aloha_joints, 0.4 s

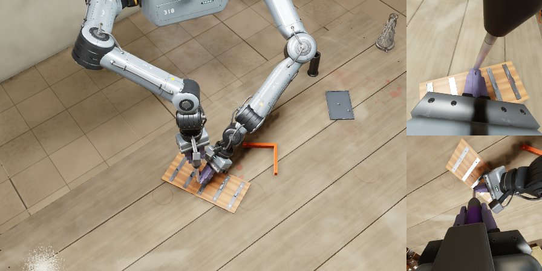R joints 107 18 -127 94 -58 14 -20, 507 -123 252, 0 0 -100, -8 100 0, 33. L joints 56 16 -97 74 -21 -8 -119, 502 -107 82, 24 -66 -71, -94 -34 0, 1. Torso joints 673. Base. Camera 1356 -250 1563, -57 11 -81, 28 96 -7
[0.981, 0.283, -1.697, 1.299, -0.369, -0.142, -2.083, 0.01, 1.871, 0.320, -2.217, 1.640, -1.008, 0.251, -0.357, 0.36, 0.673, 0.000, 0.000, 0.000]

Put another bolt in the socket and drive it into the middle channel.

[0.978, 0.283, -1.698, 1.297, -0.358, -0.139, -2.090, 0.17, 1.870, 0.321, -2.216, 1.636, -1.007, 0.259, -0.362, 0.00, 0.673, 0.000, 0.000, 0.000]
